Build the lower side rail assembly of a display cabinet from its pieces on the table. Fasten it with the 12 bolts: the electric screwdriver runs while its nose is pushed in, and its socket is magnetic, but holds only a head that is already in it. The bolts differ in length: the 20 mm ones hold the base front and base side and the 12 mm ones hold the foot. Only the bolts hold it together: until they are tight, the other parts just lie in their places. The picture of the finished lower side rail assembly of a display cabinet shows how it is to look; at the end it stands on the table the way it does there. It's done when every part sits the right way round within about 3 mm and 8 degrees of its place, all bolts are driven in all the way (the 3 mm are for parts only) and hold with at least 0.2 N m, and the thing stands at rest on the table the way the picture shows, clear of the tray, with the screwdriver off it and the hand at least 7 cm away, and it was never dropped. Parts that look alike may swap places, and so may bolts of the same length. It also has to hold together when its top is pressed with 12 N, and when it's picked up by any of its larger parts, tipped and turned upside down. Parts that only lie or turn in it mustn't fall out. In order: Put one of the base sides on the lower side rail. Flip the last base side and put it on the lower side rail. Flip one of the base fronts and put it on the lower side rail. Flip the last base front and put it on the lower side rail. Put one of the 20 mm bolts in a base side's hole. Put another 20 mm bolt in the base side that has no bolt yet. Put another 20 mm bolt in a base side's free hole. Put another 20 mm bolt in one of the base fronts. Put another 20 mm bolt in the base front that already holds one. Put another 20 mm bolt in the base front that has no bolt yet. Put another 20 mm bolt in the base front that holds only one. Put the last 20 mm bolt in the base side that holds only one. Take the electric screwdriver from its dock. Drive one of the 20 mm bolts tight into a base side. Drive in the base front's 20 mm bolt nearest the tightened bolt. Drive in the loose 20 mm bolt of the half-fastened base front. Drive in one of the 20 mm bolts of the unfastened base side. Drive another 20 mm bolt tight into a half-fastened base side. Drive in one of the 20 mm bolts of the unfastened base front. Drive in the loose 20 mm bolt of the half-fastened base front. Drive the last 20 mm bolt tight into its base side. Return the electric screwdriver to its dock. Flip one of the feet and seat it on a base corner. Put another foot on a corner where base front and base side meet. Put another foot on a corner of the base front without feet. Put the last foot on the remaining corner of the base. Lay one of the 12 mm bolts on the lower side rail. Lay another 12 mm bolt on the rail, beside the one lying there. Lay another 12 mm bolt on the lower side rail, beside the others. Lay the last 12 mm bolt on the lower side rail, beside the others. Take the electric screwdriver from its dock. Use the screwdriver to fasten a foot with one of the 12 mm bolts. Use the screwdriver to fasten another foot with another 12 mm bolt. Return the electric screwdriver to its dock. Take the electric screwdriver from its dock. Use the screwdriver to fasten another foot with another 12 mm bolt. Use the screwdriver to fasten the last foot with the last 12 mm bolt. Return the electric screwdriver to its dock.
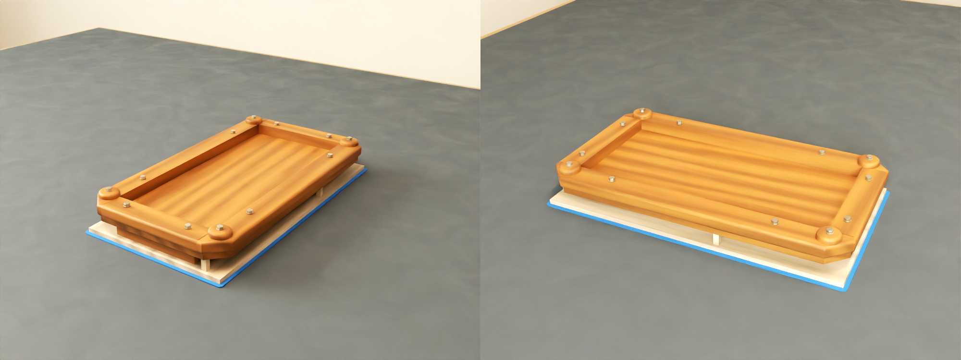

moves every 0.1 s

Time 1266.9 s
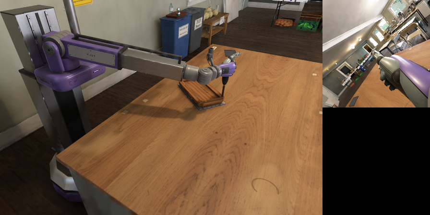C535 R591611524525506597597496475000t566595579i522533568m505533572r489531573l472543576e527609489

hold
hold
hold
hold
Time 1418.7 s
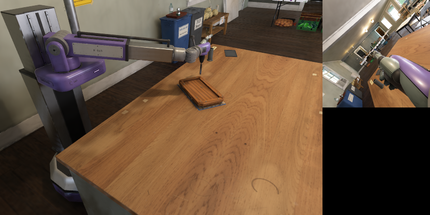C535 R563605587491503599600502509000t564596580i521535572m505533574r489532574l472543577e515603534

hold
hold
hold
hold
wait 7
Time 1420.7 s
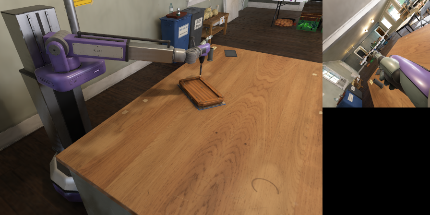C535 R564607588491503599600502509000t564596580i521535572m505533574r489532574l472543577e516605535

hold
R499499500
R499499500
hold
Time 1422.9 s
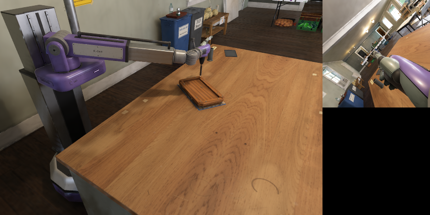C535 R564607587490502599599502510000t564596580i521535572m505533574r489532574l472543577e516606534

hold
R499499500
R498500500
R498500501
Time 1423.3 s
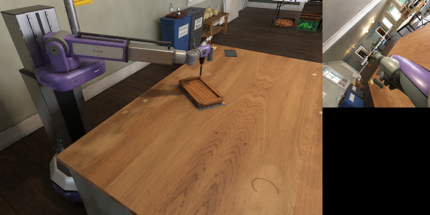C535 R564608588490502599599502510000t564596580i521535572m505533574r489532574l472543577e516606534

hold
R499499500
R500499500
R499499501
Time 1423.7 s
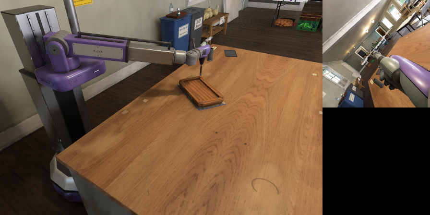C535 R564608588490502599599502510000t564596580i521535572m505533574r489532574l472543577e516607534

hold
R498499500
R498499500
R498499499
R498499499
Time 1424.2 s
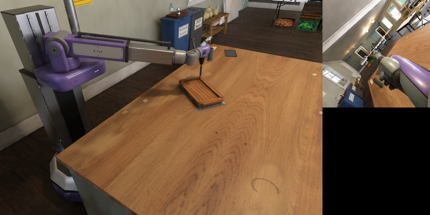C535 R563608588490502599599501510000t564596580i521535572m505533574r489532574l472543577e516607535

hold
R499499498i500500495
hold
hold
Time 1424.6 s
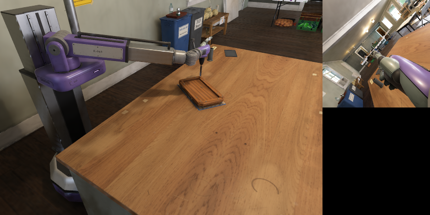C535 R563608588490502599599501510000t564596580i521534572m505533574r489532574l472543577e516607534

R500498499
hold
R500498500
R500498500500500500500
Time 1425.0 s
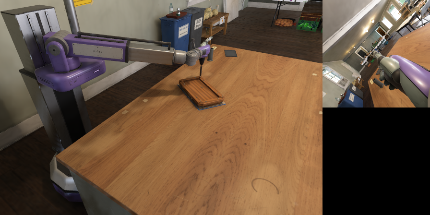C535 R564608588490502599599502510000t564596580i521534572m505533574r489532574l472543577e516607534

R499499501
hold
R498498501
R498498501
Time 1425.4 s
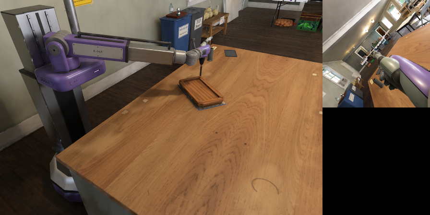C535 R564608588490502599599502510000t564596580i521534572m505533574r489532574l472543577e516607535

hold
R497499500
hold
R497498499
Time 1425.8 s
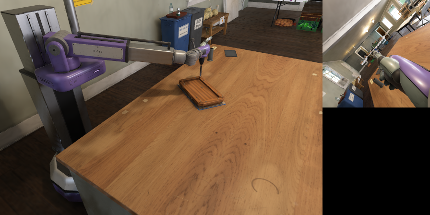C535 R563609588490503599599501510000t564596580i521534572m505533574r489532574l472543577e516607535

hold
R499499498
hold
R500499498
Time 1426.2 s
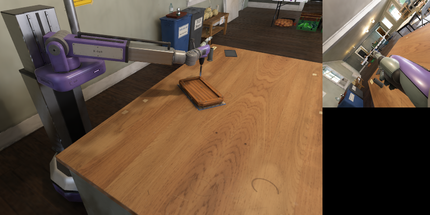C535 R563608588490502599599501510000t564596580i521534572m505533574r489532574l472543577e516607534

hold
R501498499
hold
R501499501
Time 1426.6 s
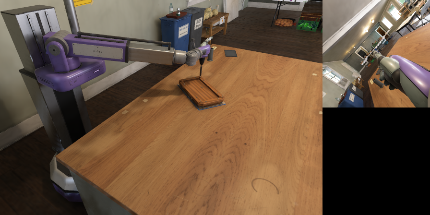C535 R564608588490502599599502510000t564596580i521534572m505533574r489532574l472543577e516607534

hold
R499498502
R498498501
R497499501
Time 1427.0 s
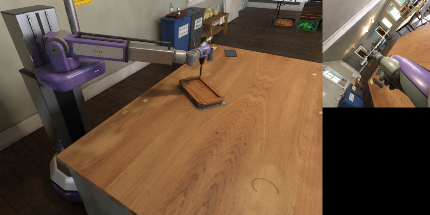C535 R564608588490502599599502510000t564596580i521534572m505533574r489532574l472543577e516607535

hold
R496498501
R497498500
R497499499
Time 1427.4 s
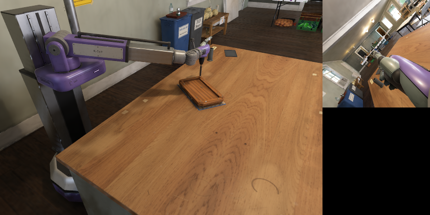C535 R563608588490502599599501510000t564596580i521534572m505533574r489532574l472543577e516607535

R498499498
hold
hold
hold
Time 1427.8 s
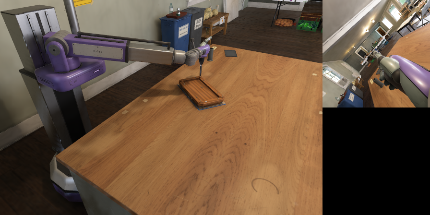C535 R563608588490502599599501510000t564596580i521534572m505533574r489532574l472543577e515607535

hold
hold
hold
hold
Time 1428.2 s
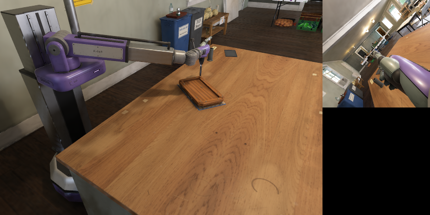C535 R563608588490502599599501510000t564596580i521534572m505533574r489532574l472543577e515607535

R500499499
R501499499
R501499499
R501499499
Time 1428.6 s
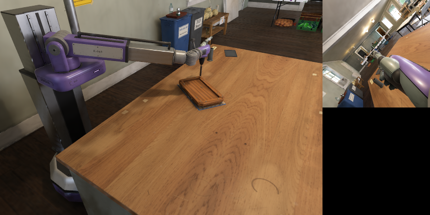C535 R563609588490502599599501510000t564596580i521534572m505533574r489532574l472543577e516607534

hold
R500499499
hold
hold
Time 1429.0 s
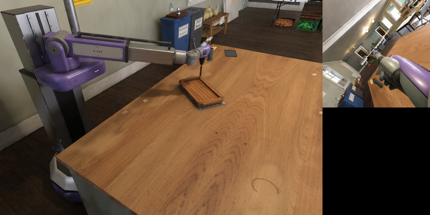C535 R564608588490502599599502510000t564596580i521534572m505533574r489532574l472543577e516607534

hold
hold
hold
hold
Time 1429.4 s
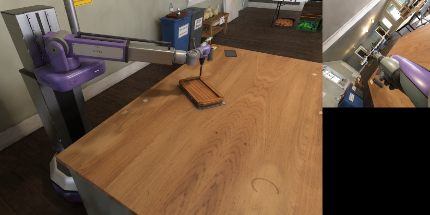C535 R564608588490502599599502510000t564596580i521534572m505533574r489532574l472543577e516607534

R497500500
hold
R498501500
R499501500
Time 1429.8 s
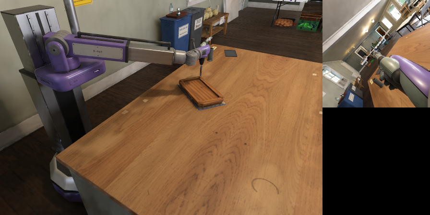C535 R563609588490502599599502510000t564596580i521534572m505533574r489532574l472543577e516607534

R499501501
hold
Rm500500494
hold
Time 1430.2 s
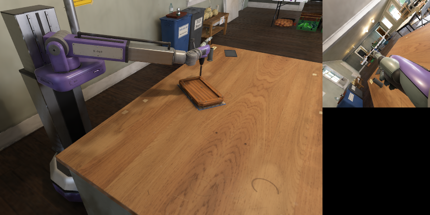C535 R563609588490503599599502510000t564596580i521534572m505533574r489532574l472543577e516607535

R499501499
hold
hold
hold
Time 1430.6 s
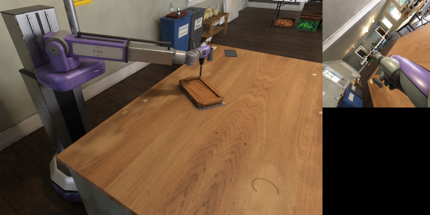C535 R563609588490503599599502510000t564596580i521534572m505533574r489532574l472543577e516607535

hold
hold
hold
hold
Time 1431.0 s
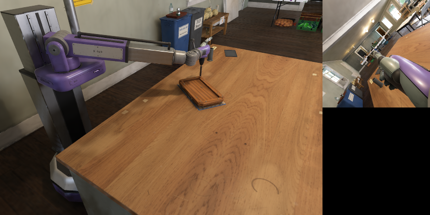C535 R563609588490503599599502510000t564596580i521534572m505533574r489532574l472543577e516607535

R499501500
hold
hold
hold
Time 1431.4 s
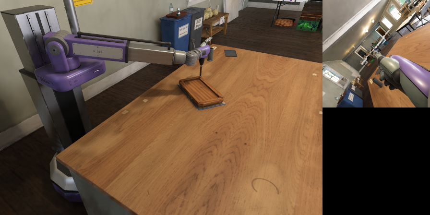C535 R563609588490503599599502510000t564596580i521534572m505533574r489532574l472543577e516607535

hold
hold
hold
hold
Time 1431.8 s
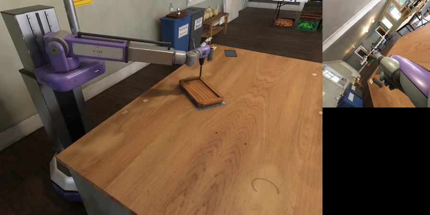C535 R563609588490503599599502510000t564596580i521534572m505533574r489532574l472543577e516607535

hold
hold
hold
hold
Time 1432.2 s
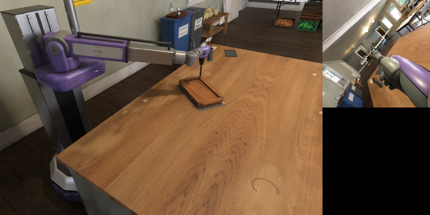C535 R563609588490503599599502510000t564596580i521534572m505533574r489532574l472543577e516607535

hold
hold
R499501499
hold
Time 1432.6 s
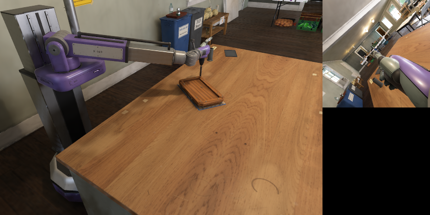C535 R563610588490503599599502510000t564596580i521534572m505533574r489532574l472543577e516607535

hold
hold
R499501500
hold
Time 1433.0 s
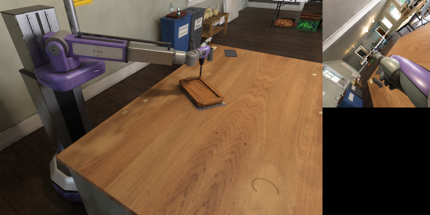C535 R563610588490503599599501510000t564596580i521534572m505533574r489532574l472543577e516608535

hold
R499501499
hold
hold
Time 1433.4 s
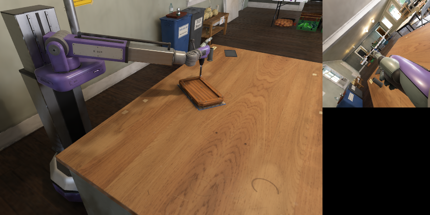C535 R563610588490503599599501510000t564596580i521534572m505533574r489532574l472543577e516608535

R499501500
hold
hold
R499501499
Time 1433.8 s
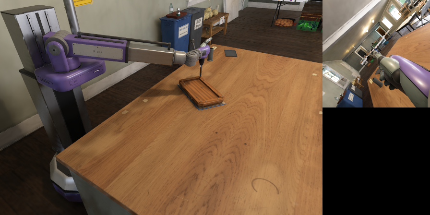C535 R563610588490503599599501510000t564596580i521534572m505533574r489532574l472543577e516608535

hold
hold
R499501500
hold
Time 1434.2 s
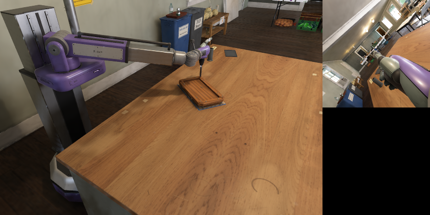C535 R563610588490503599599501510000t564596580i521534572m505533574r489532574l472543577e516608535

R499502499
R499501499
Ri500500495m500500494
R499501500i500500494m500501493r500500495l500499498
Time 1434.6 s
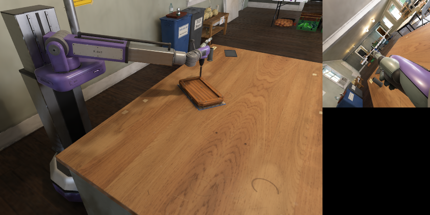C535 R563610588489503599599501511000t564596580i522534572m505532574r489532574l472543577e516608535

Ri500500494
hold
hold
hold
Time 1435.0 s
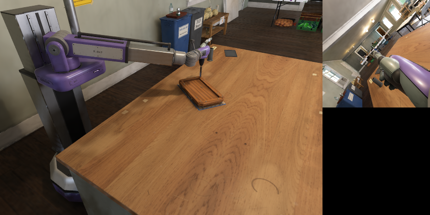C535 R563611588490503599599501510000t564596580i522534571m505532574r489532574l472543577e516608535

R499502499
hold
hold
R499501500
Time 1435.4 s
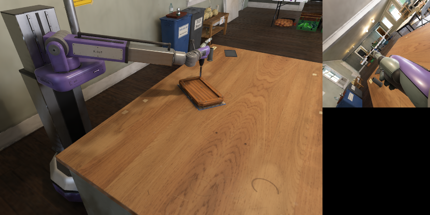C535 R563611588490503599599501510000t564596580i522534571m505532574r489532574l472543577e516608535

hold
hold
hold
hold
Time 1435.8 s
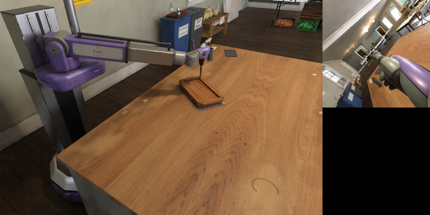C535 R563611588490503599599501510000t564596580i522534571m505532574r489532574l472543577e516608535

hold
hold
hold
hold
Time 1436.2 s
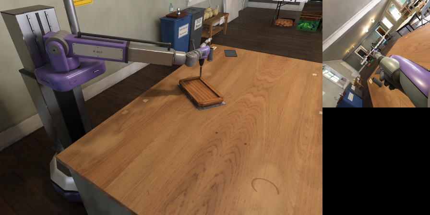C535 R563611588490503599599501510000t564596580i522534571m505532574r489532574l472543577e516608535

hold
hold
hold
hold
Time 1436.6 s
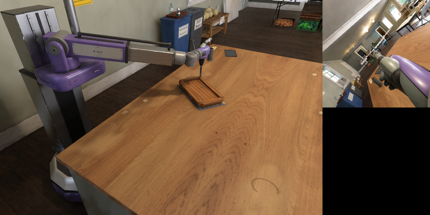C535 R563611588490503599599501510000t564596580i522534571m505532574r489532574l472543577e516608535

hold
hold
hold
hold
